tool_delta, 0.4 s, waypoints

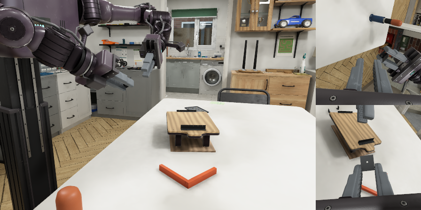R -88 100 617, 63 47 62, 78 -42 -47, 20. L -38 73 721, -24 60 -76, -11 -80 -59, 15. Base. Camera 395, 0 25 97, 100 -1 0

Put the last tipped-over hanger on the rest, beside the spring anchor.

R500500500500500500481 L482528518484502554500 B500500500
